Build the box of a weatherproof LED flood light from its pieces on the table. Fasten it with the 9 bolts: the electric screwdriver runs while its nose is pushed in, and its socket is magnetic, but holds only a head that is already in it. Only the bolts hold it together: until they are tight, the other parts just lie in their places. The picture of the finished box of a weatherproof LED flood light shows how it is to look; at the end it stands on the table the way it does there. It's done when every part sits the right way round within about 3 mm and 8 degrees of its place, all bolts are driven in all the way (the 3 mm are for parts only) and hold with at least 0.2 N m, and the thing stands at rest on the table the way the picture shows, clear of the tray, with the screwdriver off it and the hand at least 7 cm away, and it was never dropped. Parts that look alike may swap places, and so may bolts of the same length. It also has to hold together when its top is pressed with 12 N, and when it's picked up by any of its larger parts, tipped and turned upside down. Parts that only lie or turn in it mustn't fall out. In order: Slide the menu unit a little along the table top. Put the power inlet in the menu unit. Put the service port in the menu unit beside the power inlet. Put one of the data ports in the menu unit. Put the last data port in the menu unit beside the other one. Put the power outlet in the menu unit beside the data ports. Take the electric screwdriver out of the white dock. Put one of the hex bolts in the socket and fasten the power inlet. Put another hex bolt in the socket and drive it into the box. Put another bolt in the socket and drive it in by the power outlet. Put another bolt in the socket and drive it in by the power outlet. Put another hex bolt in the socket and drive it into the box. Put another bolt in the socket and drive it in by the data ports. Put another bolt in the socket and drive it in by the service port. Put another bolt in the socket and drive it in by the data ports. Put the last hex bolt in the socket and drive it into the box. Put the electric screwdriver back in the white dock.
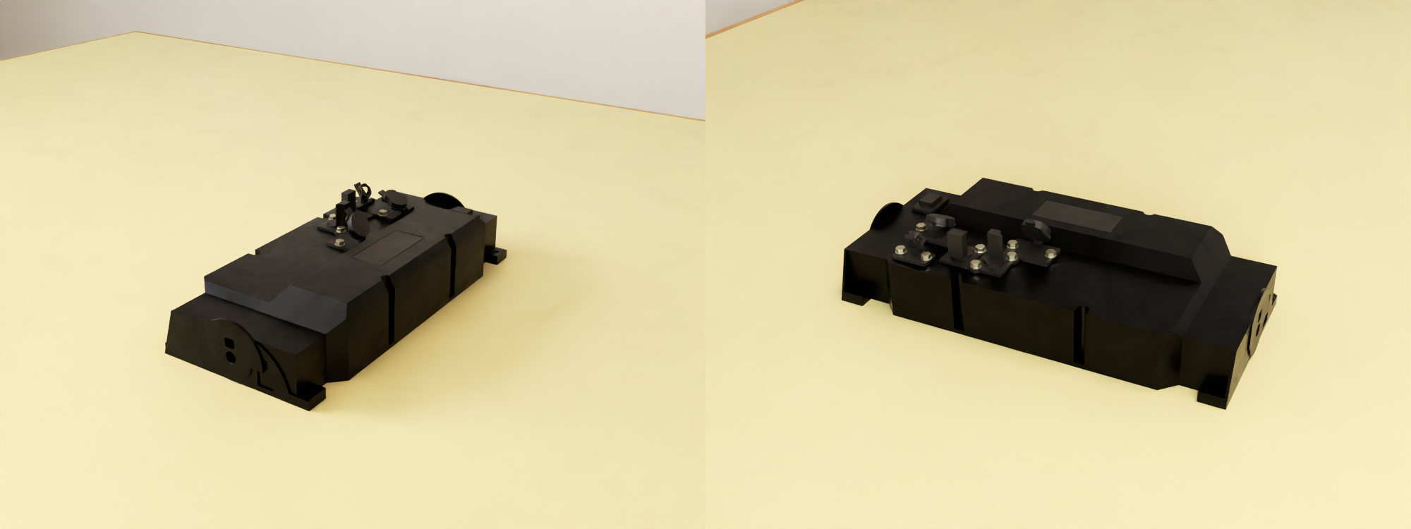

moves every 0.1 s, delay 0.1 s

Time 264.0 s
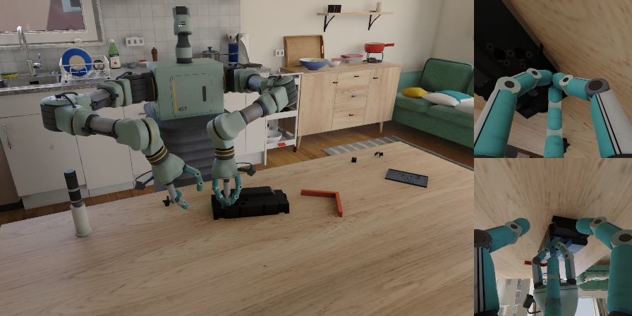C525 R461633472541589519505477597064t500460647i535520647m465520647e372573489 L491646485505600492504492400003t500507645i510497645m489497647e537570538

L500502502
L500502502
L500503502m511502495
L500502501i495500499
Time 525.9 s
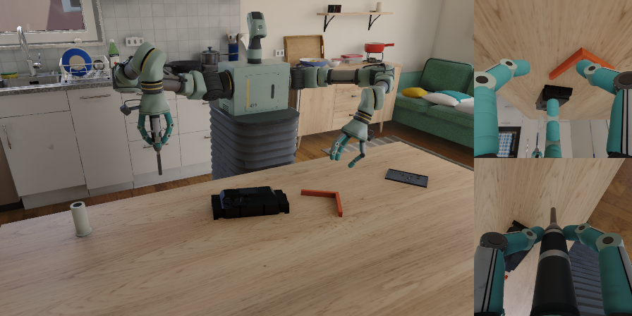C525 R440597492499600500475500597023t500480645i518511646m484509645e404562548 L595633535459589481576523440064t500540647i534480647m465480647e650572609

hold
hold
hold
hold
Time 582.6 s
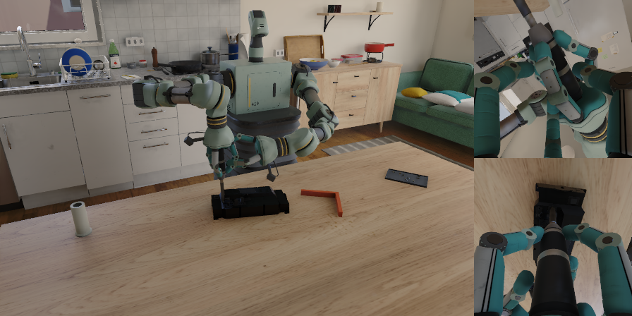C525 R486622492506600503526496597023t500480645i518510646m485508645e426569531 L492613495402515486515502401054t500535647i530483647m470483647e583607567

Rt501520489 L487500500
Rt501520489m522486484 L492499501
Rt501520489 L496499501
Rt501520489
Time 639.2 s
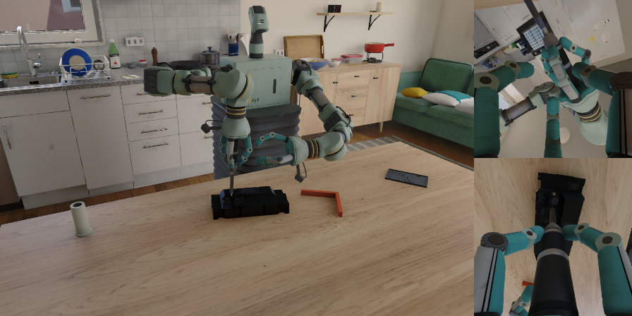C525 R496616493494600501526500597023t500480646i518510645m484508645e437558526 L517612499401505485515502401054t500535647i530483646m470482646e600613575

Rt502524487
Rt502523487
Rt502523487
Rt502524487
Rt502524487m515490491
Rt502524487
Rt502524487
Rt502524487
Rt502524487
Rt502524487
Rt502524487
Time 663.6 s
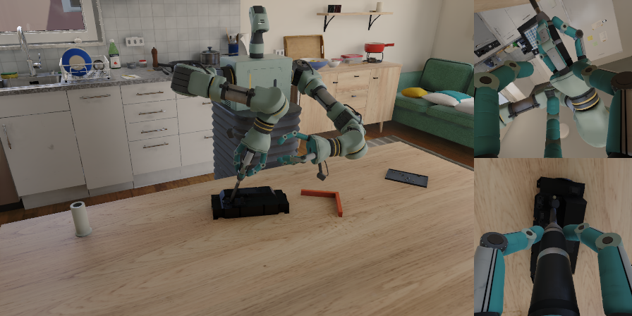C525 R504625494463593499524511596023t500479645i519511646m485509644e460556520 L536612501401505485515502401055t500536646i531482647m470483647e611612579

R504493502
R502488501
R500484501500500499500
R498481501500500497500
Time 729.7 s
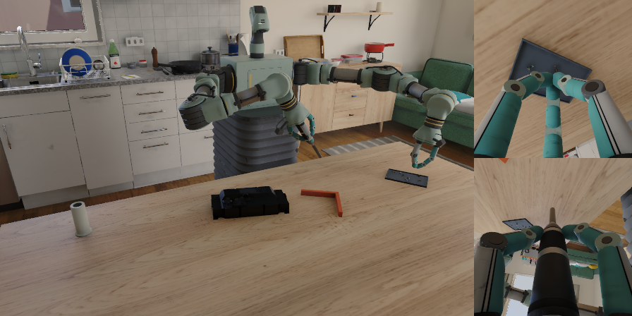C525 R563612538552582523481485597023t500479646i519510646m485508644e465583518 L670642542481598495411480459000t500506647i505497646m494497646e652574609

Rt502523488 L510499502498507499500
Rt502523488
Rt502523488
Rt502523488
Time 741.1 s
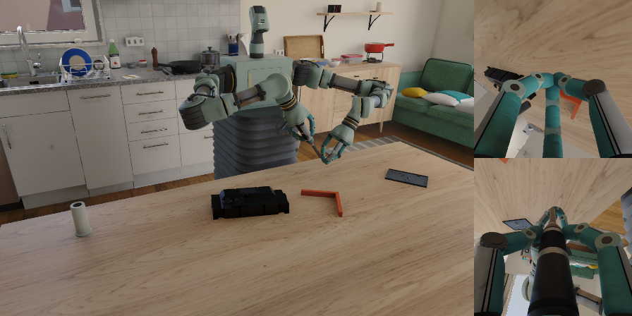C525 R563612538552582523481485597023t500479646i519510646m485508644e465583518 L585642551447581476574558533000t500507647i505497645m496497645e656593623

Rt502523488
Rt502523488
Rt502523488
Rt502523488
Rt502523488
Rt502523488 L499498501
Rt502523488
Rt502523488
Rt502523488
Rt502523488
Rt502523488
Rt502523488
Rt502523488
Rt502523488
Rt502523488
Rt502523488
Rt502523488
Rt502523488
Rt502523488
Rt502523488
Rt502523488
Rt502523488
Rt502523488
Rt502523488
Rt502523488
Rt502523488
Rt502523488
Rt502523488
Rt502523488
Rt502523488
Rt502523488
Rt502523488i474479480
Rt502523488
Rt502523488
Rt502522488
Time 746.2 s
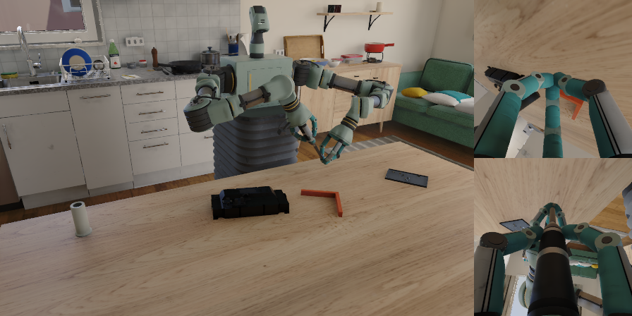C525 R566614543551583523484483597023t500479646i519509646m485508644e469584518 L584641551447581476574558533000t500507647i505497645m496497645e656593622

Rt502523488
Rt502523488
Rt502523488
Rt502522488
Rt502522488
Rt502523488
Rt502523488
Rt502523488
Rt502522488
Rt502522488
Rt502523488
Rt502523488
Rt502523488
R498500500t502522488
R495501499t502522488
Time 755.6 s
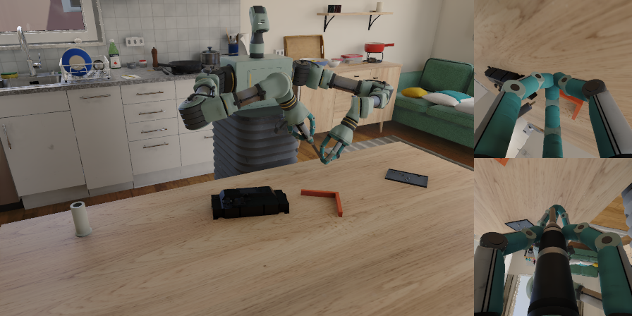C525 R562611538552582523485482597023t500479646i519509646m485508644e465583518 L584641551447581476574558533000t500507647i505497645m496497645e656593622

Rt502523488
Rt502523488
Rt502523488
Rt502522488
Rt502522488
Rt502523488
Rt502523488
R498496500500500501500t502523488 L496497499499502501500t500485492i484509489m515510489
R495492498t502522488 L492495495497506502500t500494496i493504495m506505495
R487489493500501504500t502522488 L483491488493512503500t500502499i503499500m497499500
R476488485499503507500t502523488 L474486480488518505500t500503500i503498501m496499501
R465490477499505510500t502523488 L466482472483523506500t500507500i508496501m492496501
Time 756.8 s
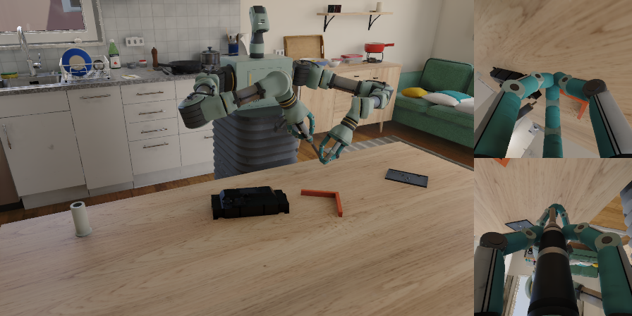C525 R561610537550583523485482597023t500479645i519509646m485508644e464581518 L582640549444580477575560527000t500508647i506497646m495497646e655594620

R456494471499507512500t502523488 L461480467479526508500t500504500i504498501m496498501
R451497468499507514500t502522488 L459480465476527508500t500508500i508495501m492495501
R450498465498508514500t502522488 L459479465474527509500t500503500i503498500m497498500
R450499465498508515500t502523488 L459479465473525509500t500507500i507496500m492496500
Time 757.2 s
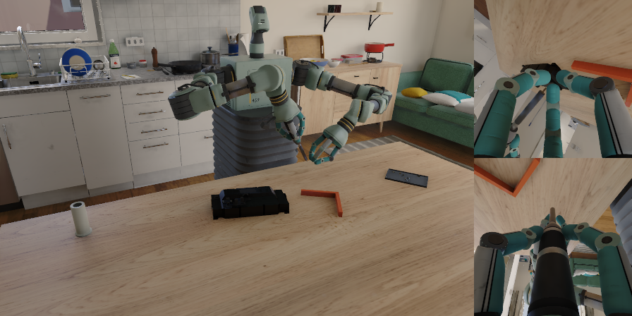C525 R548608527541589519495481598023t500479646i519509646m485508644e456574519 L569634539431569479572569491011t500514647i511494647m489494647e649597610

R451500465497508514500t502523488 L459478465472524509500t500503500i503498500m497498500
R451500465497508514500t502523488 L458479466471522509500t500508500i507496500m493496500
R452501465497508514500t502522488 L458480467469521510500t500503500i503498500m497498500
R451500466496508515500t502522488 L459479467468519510500t500507500i507496500m493496500
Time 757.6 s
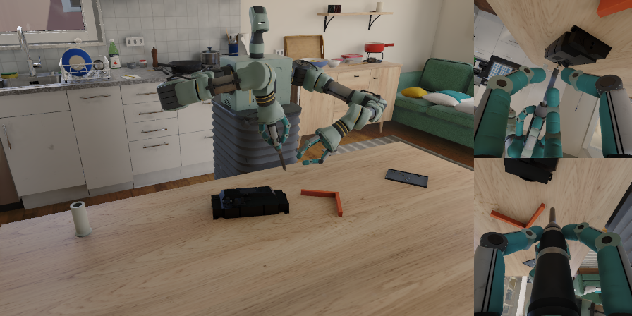C525 R530609515527595514507484598023t500479646i519509646m485508644e447568521 L555627526419555481556566449024t500520647i517490647m483490647e639602597

R451499467496508515500t502523488i472480479 L460478467467518510500t500502500i503498500m497498500
R453500469496508514500t502523488 L460478467467516510500t500508500i507496500m493496500
R456502470496508512500t502523487m517489488 L459480466466514511500t500503500i502499500m498499500
R465506476496506510500t502523488 L459481467467512511500t500508500i507496500m493496500
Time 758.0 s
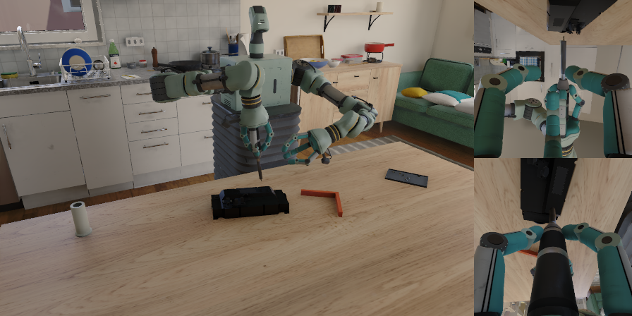C525 R513609502512599508518490598023t500479645i518510646m485508644e441562524 L540619514409537483534545418036t500526647i523487647m478487647e626608587

R475510483497504507500t502523488 L461481469467510510500t500506500i506497500m494497500
R486512491498503505500t502522488 L467482475472508508500
R494511496t502523488 L476486482479505506500i503498500m497498500
R499507500t502523488 L486491490487502504500
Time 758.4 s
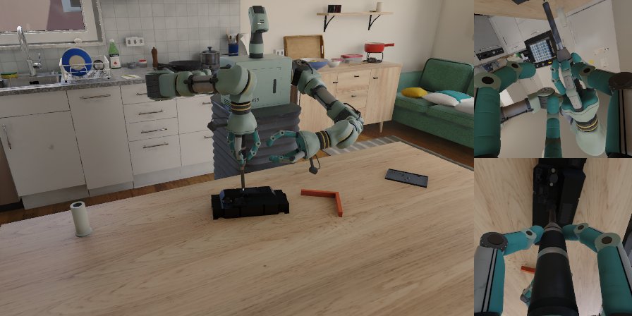C525 R502613495503600505525495597023t500479645i518510646m485508644e438561525 L526613503403520485518514403051t500534647i529483647m471483647e609611577

Rt502523488i473479479 L494494496
Rt502523488 L499497500497500501500
Rt502523488
Rt502523488 L500498502
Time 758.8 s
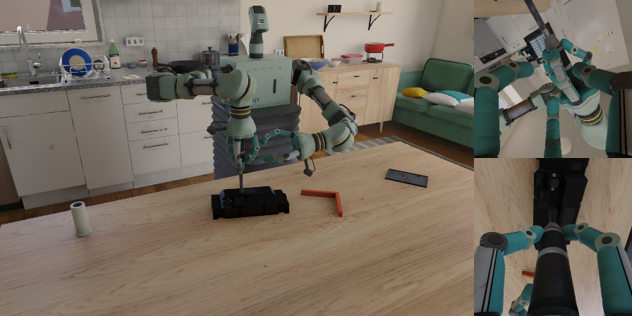C525 R502616494502600504526496596023t500479645i518510646m485508644e438563525 L523611500402515485515503401054t500535647i530482647m470482647e604611575

Rt502523488
Rt502523488
Rt502523488
Rt502523488m517489489
Rt502523488
Rt502523488
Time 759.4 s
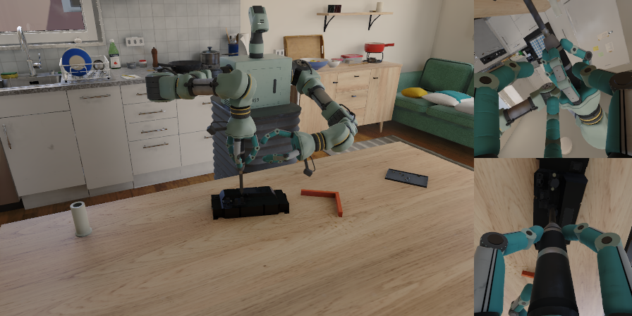C525 R502616494502600504526496596023t500479645i518510646m485508644e438563525 L523611500402515485515503401054t500535647i530482647m470482647e604611575

Rt502523488
Rt502523488
Rt502523488
Rt502523488
Rt502523488
Rt502523488
Rt502523488
Rt502523488
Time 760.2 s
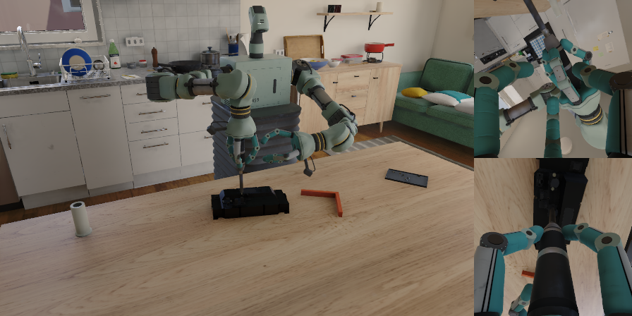C525 R502615494502600504526496596023t500479645i518510646m485508644e438563525 L523611500402515485515503401054t500535647i530482647m470482647e604611575

Rt502523488
Rt502523488
Rt502523488
Rt502523488
Rt502523488
Rt502523488
Rt502523488
Rt502523488
Rt502523488m517490489
Rt502523488
Rt502523488
Rt502523488
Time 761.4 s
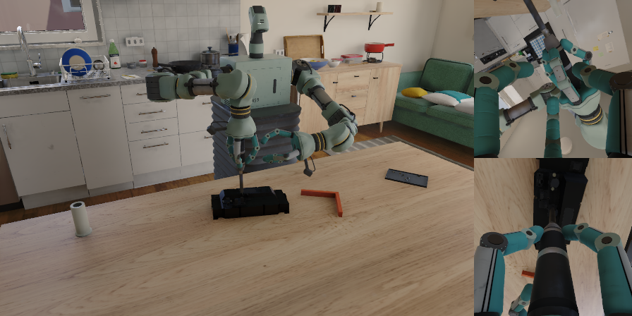C525 R502615494502600504526496596023t500479645i518510646m485508644e438563525 L523611500402515485515503401054t500535647i530482647m470482647e604611575

Rt502523487
Rt502523487
Rt502523488
Rt502523488
Rt502522488
Rt502523488
Rt502523488
Rt502523488
Rt502523488
Rt502523488
Rt502523488
Rt502523488
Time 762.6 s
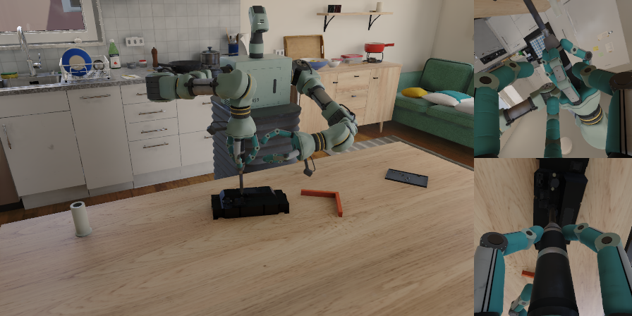C525 R502615494502600504526496596023t500479645i518510646m485508644e438563525 L523611500402515485515503401054t500535647i530482647m470482647e604611575

Rt502523488
Rt502523488
Rt502523488
Rt502523488
Rt502523488
Rt502523488
Rt502523488
Rt502523488
Rt502523488
Rt502523488
Rt502523488
Rt502523488
Rt502523488
Rt502523488
Rt502523488
Rt502523487
R500498501t502523487
R499500501t502523488
R499502501t502523488
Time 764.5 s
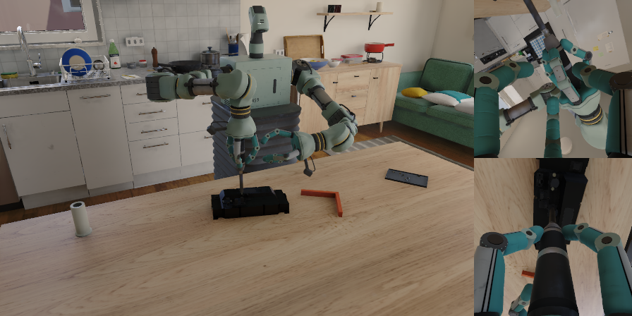C525 R502615494502600504526496596023t500479645i518510646m485508644e438563525 L523611500402515485515503401054t500535647i530482647m470482647e604611575

R499504501t502522488
R500505502t502522488
R500505502t502523488i473478479
R500504502t502523488
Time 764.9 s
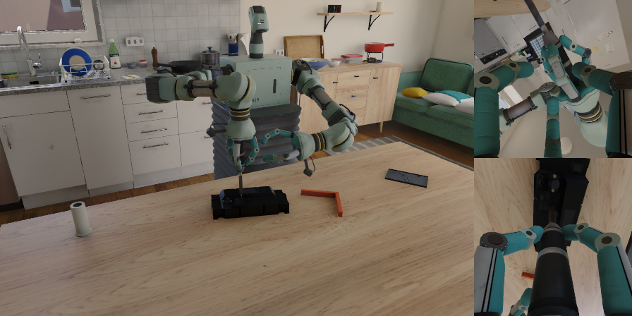C525 R501617494502600504526496597023t500479645i518510646m485508644e438564525 L523611500402515485515503401054t500535647i530482647m470482647e604611575

R500503502t502523488
R501503502t502522488i474479479
R502502503t502522488
R502501503t502522488
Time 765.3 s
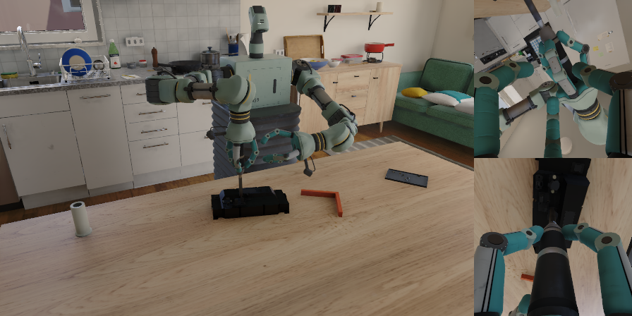C525 R501619494502600504526496596023t500479645i518510646m485508644e438565525 L523611500402515485515503401054t500535647i530482647m470482647e604611575

Rt502523488i473478479
Rt502523488
Rt502522488
Rt502522488
Rt502522488i474479479
Rt502522488
Rt502522488
R501498502t502523488i473479479
R501500502t502523488
R502502502t502522488
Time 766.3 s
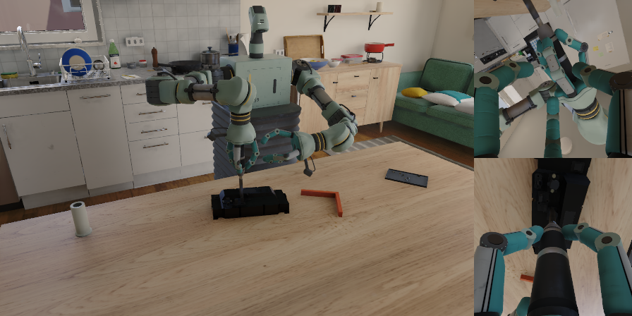C525 R502620495502600504526496596023t500479645i518509646m485508644e438565525 L523611500402515485515503401054t500535647i530482647m470482647e604611575

R501503502t502522488
Rt502522488
R500500502t502523488m517490490
R500499501t502523488
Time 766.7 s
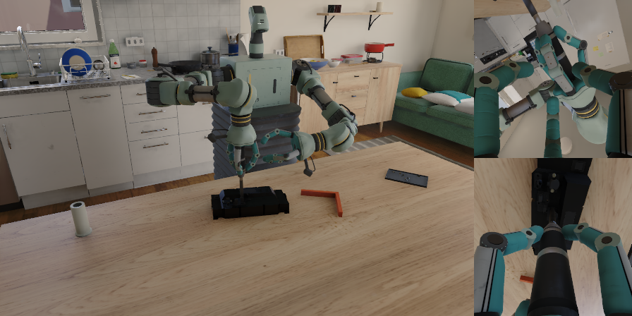C525 R502622495502600504526496596023t500479645i518509646m485508644e438566525 L523611500402515485515503401054t500535647i530482647m470482647e604611575

R500499502t502522488
R500500502t502522488
Rt502523488i474479480
R501501502t502522488
R500498501t502522488
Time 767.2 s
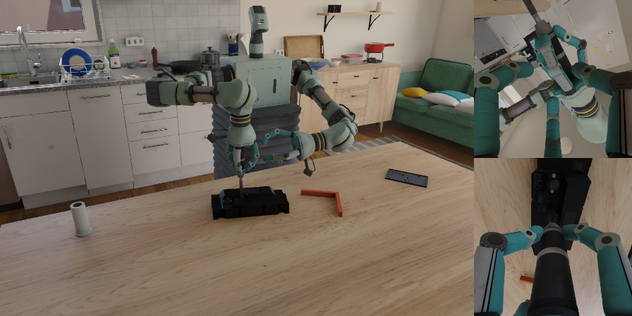C525 R502622495502600504526496596023t500479645i518509646m485508644e438566525 L523611500402515485515503401054t500535647i530482647m470482647e604611575

Rt502522488i473479479
Rt502522488
R501498502t502523488
Rt502523488
Rt502522488
Rt502522488
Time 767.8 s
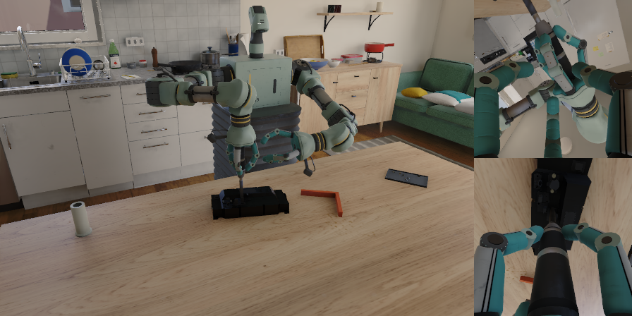C525 R502622495502600504526496596023t500479645i518509646m485508644e438566525 L523611500402515485515503401054t500535647i530482647m470482647e604611575

Rt502522488
Rt502522488
Rt502522488
Rt502522488
Rt502522488
Rt502522488
Rt502522488
Rt502522488 L500498502
Rt502522488 L497498502
Rt502522488 L492499501
Rt502522488 L484500500
Rt502522488 L477501499
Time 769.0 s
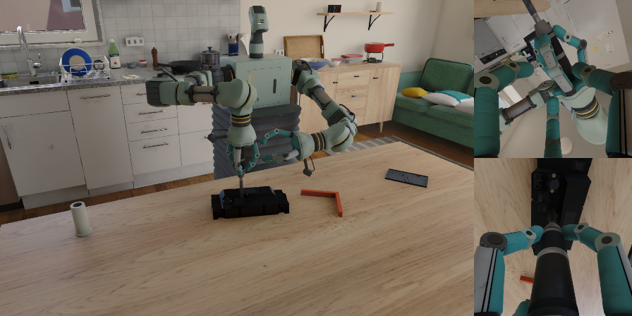C525 R502622495502600504526496597023t500479645i518509646m485508644e438566525 L522611500402515485515503401054t500535647i530482647m470482647e603611575

Rt502522488 L472502498
Rt502522488 L469502498
Rt502522488 L470503497
Rt502522488 L473502498
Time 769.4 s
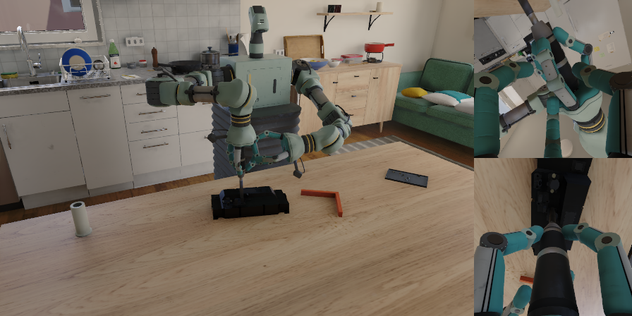C525 R502622495502600504526496597023t500479645i518509646m485508644e438566525 L513612498402515486515503401054t500535647i530482647m470482647e597611573

Rt502522488 L478501498
Rt502522488 L483500500
Rt502522488 L487499500
Rt502522488 L492499501
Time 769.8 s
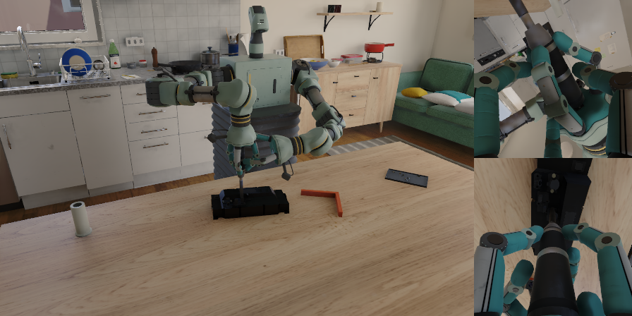C525 R502622495502600504526496596023t500479645i518509646m485508644e438566525 L504613497402514486515503401054t500535647i530482647m470482647e590611571

Rt502522488
Rt502522488
Rt502522488 Lt500499500i499501500m500501500
Rt502522488 L500498502t500496499i496503499m504503499
Rt502522488 Lt500488496i485508495m514509495
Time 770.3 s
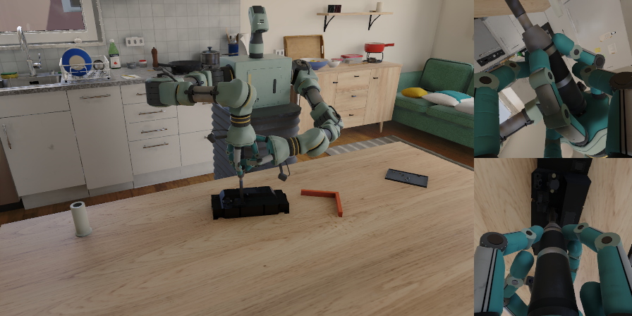C525 R502622495502600504526496597023t500479645i518509646m485508644e438566525 L502613497402514486515503401054t500535647i530482647m470482647e589611570

Rt502522488 Lt500479493i475514489m525515489
Rt502522488 Lt500478491i474515486m526515486
Rt502523488 Lt500504501i507497503m494498503
Rt502523487 Li512497505m494500505
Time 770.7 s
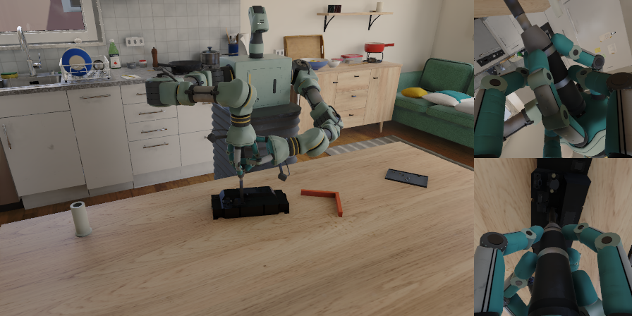C525 R502622495502600504526496596023t500479645i518510646m485508644e438566525 L502613497402514485515503401027t500528645i514489641m487488641e588611570

Rt502523488 Lt500497500i505502504m495502504
Rt502522488 Lt500485495i487510494m512510494
Rt502522488i474479480 Lt500476490i472516484m524516484
Rt502522488i474479479 L499499501t500476490i475515484m525516483
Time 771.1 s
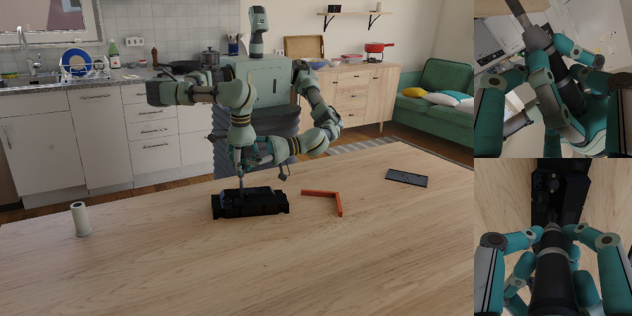C525 R502622495502600504526496596023t500479645i518510646m485508644e438566525 L502613497402515485515503401033t500530646i519489645m483488645e588611570

Rt502523488i473479479 Lt500474489i482515488m519516487
Rt502523488 Lt500473488i490515492m511515491
Rt502522488 Li492517492m508517492
Rt502522488 Lt500475489m508518491
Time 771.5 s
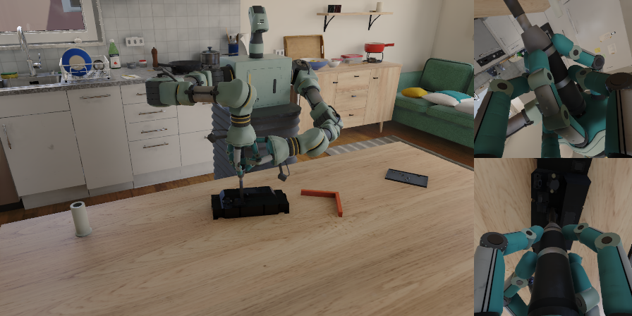C525 R502622495502600504526496596023t500479645i518510646m485508644e438566525 L502613497402515485515503401020t500528645i507489641m494489641e588610570

Rt502522488 Lt500476489i493518491
Rt502522488 Li494519492m507518492
Rt502522488 Lt500475489m507519492
Rt502522488 Li495519492m506519492
Rt502522488 L499499502
Rt502522488 Li496519492m505519492
Rt502522488 Lt500474488i497520493m504519492
R501499502t502522488 L500500502m504519493
R501501502t502522488 L500501502i498520493m503519493
R501502502t502522488 L500502502i499520493
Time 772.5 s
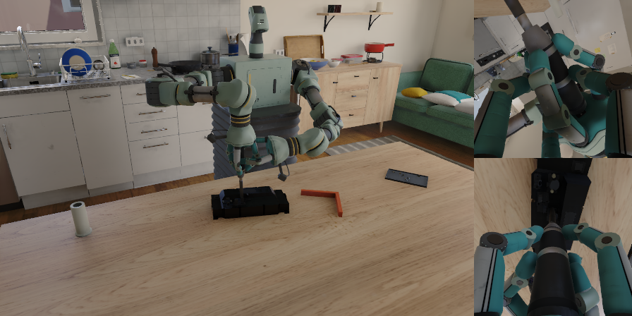C525 R502622495502600504526496596023t500479645i518510646m485508644e438566525 L502613497402514485515503401019t500529646i507490642m494490641e588611570

Rt502522488 L500502502m502520493
R501502501t502522488 L500502502i501521494
Rt502522488 L500502502t500473487m501520494
Rt502522488i474479479 L500502501i502521495m500520494
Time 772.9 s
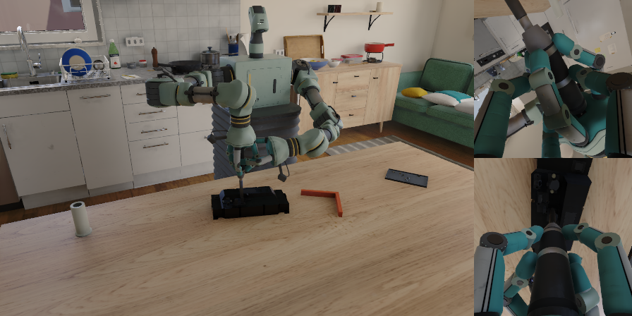C525 R502623495502600504526496596023t500479645i518510646m485508644e438567525 L502614497402514485515503401019t500529646i507490642m494490641e588611570

R501501502t502522488i474479480 L500502501
Rt502522488
Rt502522489
Rt502522489
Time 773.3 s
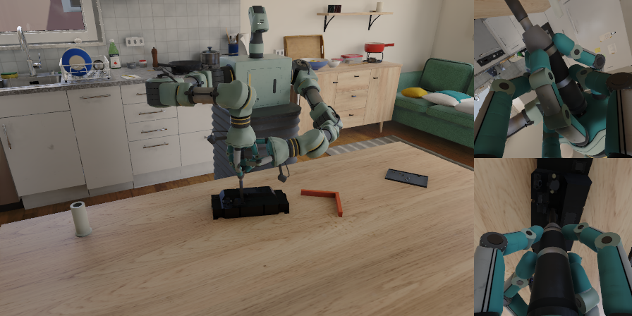C525 R502623495502600504526496596023t500479645i518509646m485508644e438567525 L502614497402514485515503401019t500529646i507490642m493491642e588611570

Rt502522489 L499501501
Rt502522488 Li503520495
Rt502522488i473479479
Rt502522488
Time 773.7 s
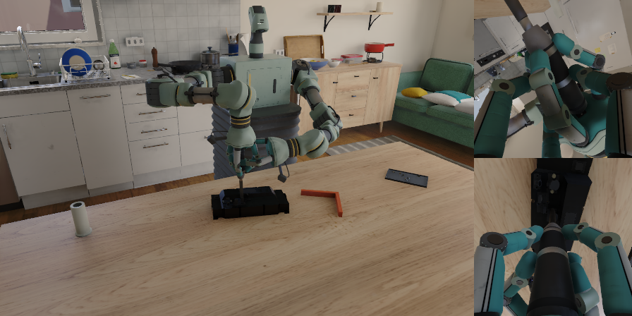C525 R502623495502600504526496596023t500479646i519509646m485508644e438567525 L502614497402514485515503401019t500529646i507490642m493491642e588611570

R501501502t502522489i474479480 Lt500472486
Rt502522489
Rt502522489
Rt502522489 L499501502
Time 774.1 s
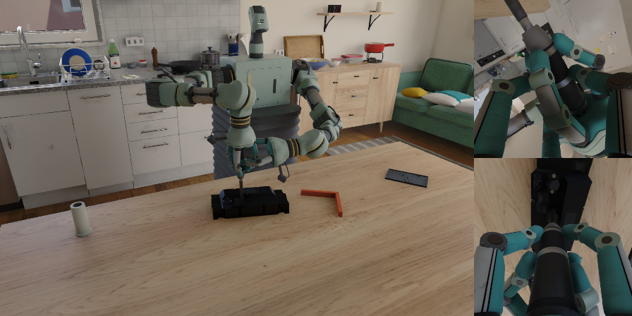C525 R502623495502600504526496596023t500479646i519509646m485508644e438567525 L502614497402514485515503401019t500529646i507490642m493490642e588611570

Rt502522488 Lm501520494
Rt502522488 Li504520495
Rt502522489 L500501501
Rt502522489
